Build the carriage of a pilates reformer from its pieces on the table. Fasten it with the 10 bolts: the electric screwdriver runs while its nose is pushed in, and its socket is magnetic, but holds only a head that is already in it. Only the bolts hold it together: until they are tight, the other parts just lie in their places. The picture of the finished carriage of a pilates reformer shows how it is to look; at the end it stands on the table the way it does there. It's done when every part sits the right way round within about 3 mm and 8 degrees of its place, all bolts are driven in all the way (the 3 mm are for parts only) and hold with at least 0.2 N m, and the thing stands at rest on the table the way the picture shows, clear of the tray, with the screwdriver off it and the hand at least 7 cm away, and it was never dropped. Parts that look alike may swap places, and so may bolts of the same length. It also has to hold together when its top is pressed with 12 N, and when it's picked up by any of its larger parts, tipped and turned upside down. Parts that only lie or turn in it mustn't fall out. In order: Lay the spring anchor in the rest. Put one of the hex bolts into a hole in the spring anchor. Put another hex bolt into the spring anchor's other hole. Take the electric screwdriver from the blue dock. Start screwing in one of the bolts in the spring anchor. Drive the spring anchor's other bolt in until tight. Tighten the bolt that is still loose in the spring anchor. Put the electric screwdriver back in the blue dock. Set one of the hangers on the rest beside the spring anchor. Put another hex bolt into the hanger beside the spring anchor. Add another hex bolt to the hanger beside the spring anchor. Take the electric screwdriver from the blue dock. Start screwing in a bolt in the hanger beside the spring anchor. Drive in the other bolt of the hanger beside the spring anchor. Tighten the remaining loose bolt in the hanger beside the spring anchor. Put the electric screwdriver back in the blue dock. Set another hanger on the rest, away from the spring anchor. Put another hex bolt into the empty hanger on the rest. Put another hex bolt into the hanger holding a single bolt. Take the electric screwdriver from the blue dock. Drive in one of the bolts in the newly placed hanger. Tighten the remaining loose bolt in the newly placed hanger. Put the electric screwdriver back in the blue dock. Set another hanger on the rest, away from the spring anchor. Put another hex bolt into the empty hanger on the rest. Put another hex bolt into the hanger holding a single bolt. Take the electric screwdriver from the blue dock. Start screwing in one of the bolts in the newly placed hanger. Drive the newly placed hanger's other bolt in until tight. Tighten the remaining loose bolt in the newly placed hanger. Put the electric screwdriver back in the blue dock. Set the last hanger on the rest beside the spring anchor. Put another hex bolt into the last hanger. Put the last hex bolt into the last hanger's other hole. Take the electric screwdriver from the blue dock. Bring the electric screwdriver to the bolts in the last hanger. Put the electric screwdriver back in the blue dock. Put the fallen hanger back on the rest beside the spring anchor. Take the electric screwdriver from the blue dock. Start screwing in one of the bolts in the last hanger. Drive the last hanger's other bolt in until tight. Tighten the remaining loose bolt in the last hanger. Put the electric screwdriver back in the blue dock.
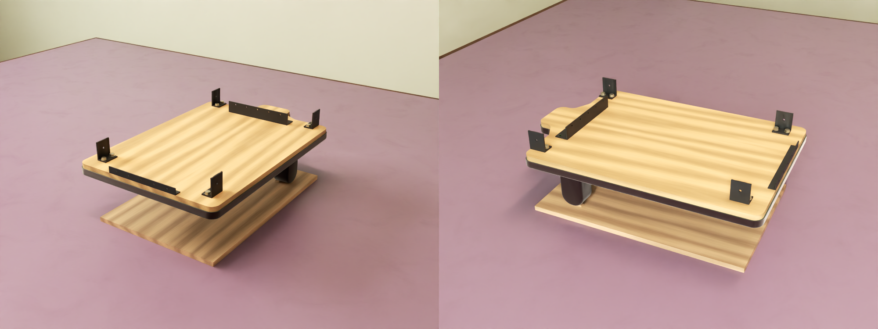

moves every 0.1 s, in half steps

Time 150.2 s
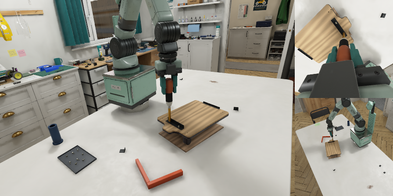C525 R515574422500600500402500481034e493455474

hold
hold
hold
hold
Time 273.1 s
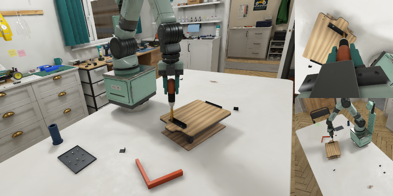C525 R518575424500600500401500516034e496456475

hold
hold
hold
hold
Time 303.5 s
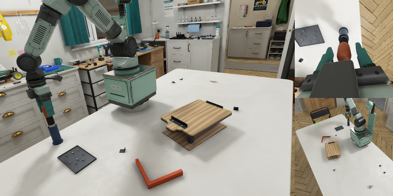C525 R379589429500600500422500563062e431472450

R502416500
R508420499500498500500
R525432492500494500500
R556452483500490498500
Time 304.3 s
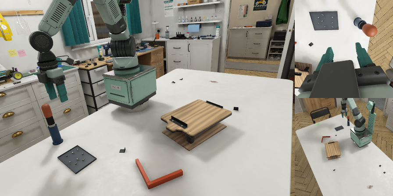C525 R403573422500600500413500550062e449459459

R593540469500480500500
R593546471500480500500
R591546473500482498500
R593550473500482498500
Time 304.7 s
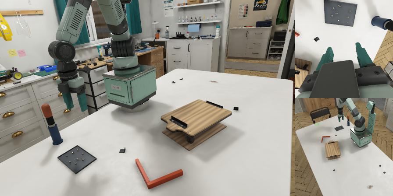C525 R423583415500600500407500537062e456461455

R589554474500482500500
R591558473498480500500
R589560470498482500500
R589560472500482500500
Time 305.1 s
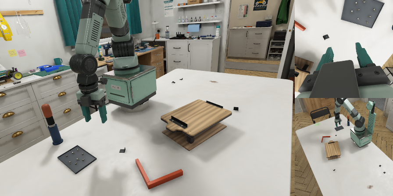C525 R442595409500600500403500524062e463466447

R587558474500484498500
R574556479500486498500
R564554484500486500500
R545540488498490500500
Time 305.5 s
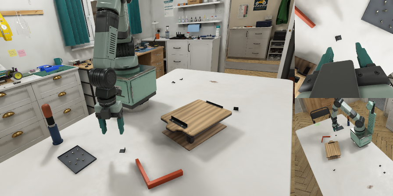C525 R455606405500600501401500514062e470474439

R531528491498494500500
R515514495
R504504498
hold
R500500500
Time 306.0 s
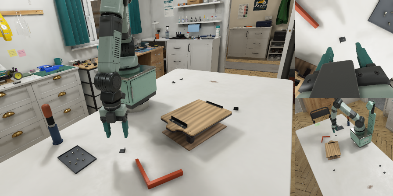C525 R459610404500600500401500512062e472477437

hold
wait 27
R500500500500498500500
R500502500498490500500
R502504500496480500500
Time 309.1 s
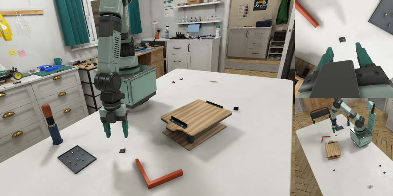C525 R459610404500600499400500509062e471477437

R502508500494472499500
R502510498494466499500
R502510498494464499500
R502510500492464499500
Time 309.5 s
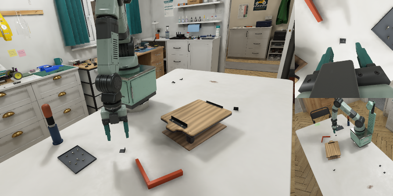C525 R460612403501600495402500482062e467477436

R502510502492464497500
R502510502492464497500
R502510500494464497500
R502510500494464497470
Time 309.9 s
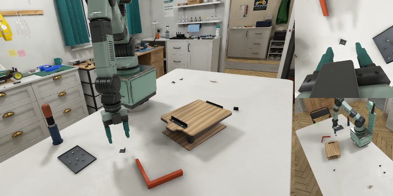C525 R460614404505599490410500457062e459478436

R502512500494464495500
R502512502494464495500
R502512502492464495500
R504512502494464495500
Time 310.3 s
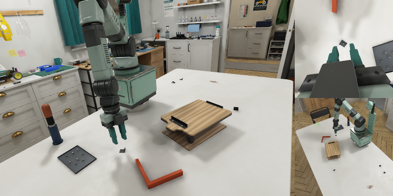C525 R461616404510599488422500437032e450480435

R502512502494464495500
R502512500495464493500
R500512502495464493500
R502512502497464494500
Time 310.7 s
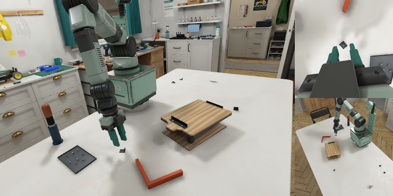C525 R461619404517598487442500419032e440484435

R502512502497464494500
R500512500497464494500
R500514500497464494500
R502514500499464494500
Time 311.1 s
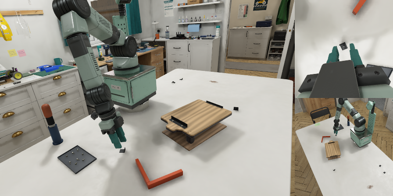C525 R461621404524597491465500406032e431489435

R500516502499466494500
R500514502499470494500
R502514500499478494500
R502512500500484496500
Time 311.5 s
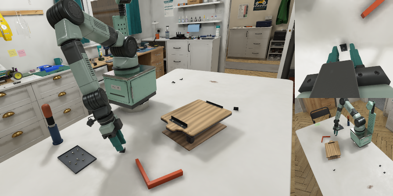C525 R462625405530595496488500401032e424495435

R500506500
hold
hold
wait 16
R500502500
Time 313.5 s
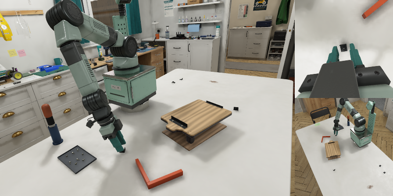C525 R461625405530595497489500401032e423496435

R500510502
R500518502
R500518502
R500512502
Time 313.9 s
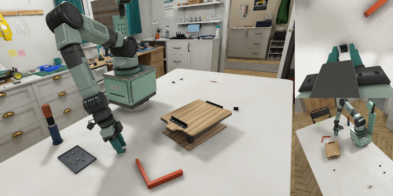C525 R461628405531595497489500401032e423498434

hold
R500504500
R500504500
R500504500
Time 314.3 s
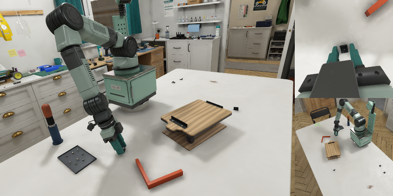C525 R461629405531595497489500401032e423499434

hold
R500500500500500500468
hold
hold
hold
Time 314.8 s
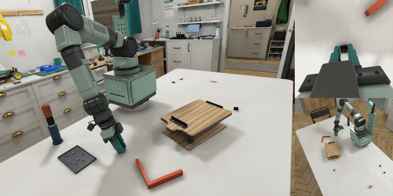C525 R461629405531595497489500401020e423499433

hold
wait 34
R502496500500500502500
R511476507501504508500
R525458516502506516500
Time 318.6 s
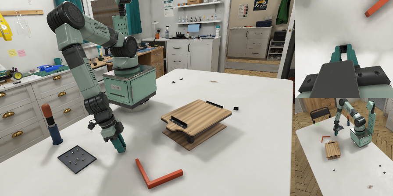C525 R462627406528596497488500401019e426496433

R536450524504510524500
R545450528505514531500
R551456531507516533500
R553462531507514533500
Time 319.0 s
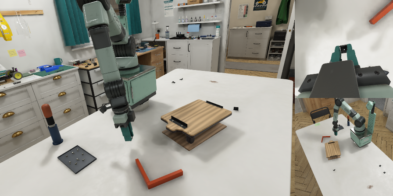C525 R470619410512599498481500402019e457481434

R555466531507514535500
R553468531509514535500e652480547
R555470531509516533500
R553472531511516533500
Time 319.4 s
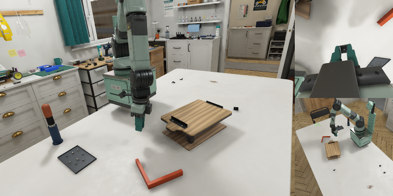C525 R483611418485599505469500405019e489476442

R555474531511514533500
R555476531513514531500
R555480531513514531500
R555482531515514532500
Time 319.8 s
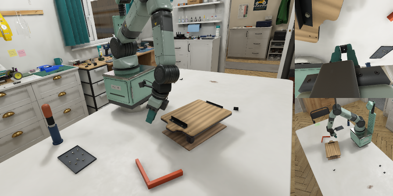C525 R495605424464592517459500409019e508479451

R555484531515514532500
R553484531515516530500
R555486533517516528500
R555490533517516530500
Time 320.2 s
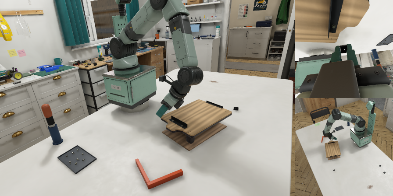C525 R505602430450581529450500414019e520487453

R553492531519514530500
R553492529519514528500
R555496529519516528500
R554500527520516526500
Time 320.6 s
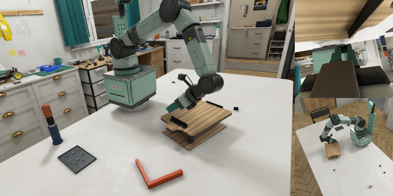C525 R516600436438564545441500419019e528500452

R550506527520514524500
R542512524518512520500
R528520519513508515500
R515522511509506509500
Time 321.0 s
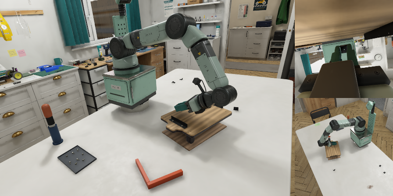C525 R527602441434546559433500426019e533515450

R506514505
hold
hold
hold
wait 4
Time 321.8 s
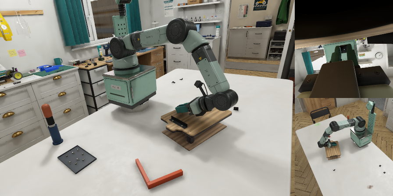C525 R528604442434544561432501426019e533518450

hold
R500506500
R500512500498500502500
R500512498
R500508498
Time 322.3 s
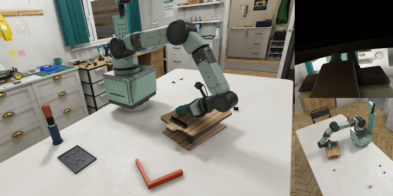C525 R528606442434544561432499426019e533520449

hold
R500502500500500500515
R500502500500500500513
hold
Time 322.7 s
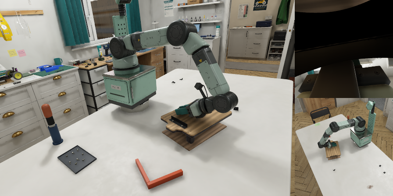C525 R527606441433544561432499426032e533520449

hold
R500500502
R500494500
R504488496
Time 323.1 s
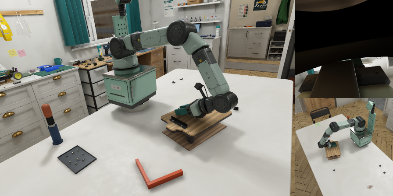C525 R528607442434544561432499426032e533520449

R504488496
hold
hold
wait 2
Re493498491
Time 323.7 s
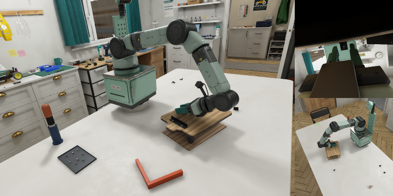C525 R528605441434544561432499426032e533519449

hold
hold
hold
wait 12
R500500500498500498500
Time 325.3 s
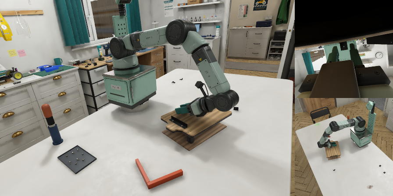C525 R528605441434544561432499426032e532519448

R500498500493500491500
R502496498486500483500
R502496500480500476500
R500498500476500474500
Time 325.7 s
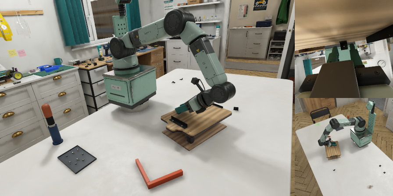C525 R528604441439556556432500426032e531510450

R500496500475500471500
R500496498475500469500
R502494498473500469500
R502496498473500471500
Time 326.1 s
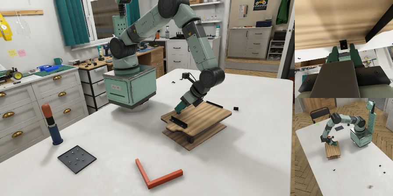C525 R528604441453577543432500427032e526493455

R502496500475500471500
R500498500475500469500
R500498500475500469500
R500498500475500471500
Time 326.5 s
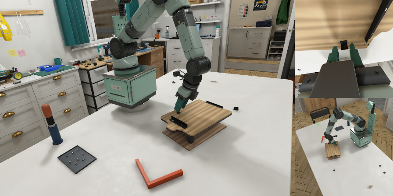C525 R528603441472592527432500427032e520480460

R500498500475500471500
R500500500475500471500
R500502498476500474500
R500504498478500476500
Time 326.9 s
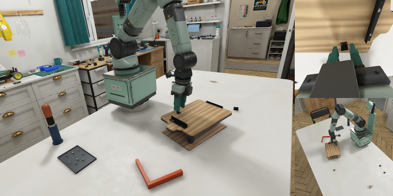C525 R528603441491599509432500426032e513471464

R500506498484500482500
R500506500489500489500
R500504500
R500502500498500498500
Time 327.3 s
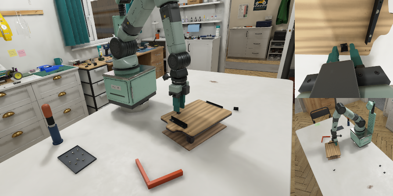C525 R528604441500600500432500426032e511470464

hold
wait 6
R500502500
R500506500
R500512500
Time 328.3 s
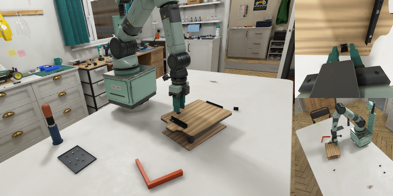C525 R528605441500600500432500426032e511470464

R500514500
R500512500
R500508498
R500506500
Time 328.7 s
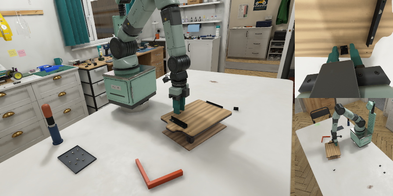C525 R528607441500600500432500426032e512472462

R500504500
R500502500500500500468
R500500500
hold
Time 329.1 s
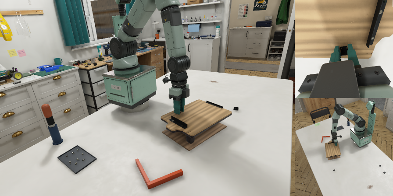C525 R528608441500600500432500426019e512472462

hold
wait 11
R500498500
R493484493500504500500
R481470486500508500500
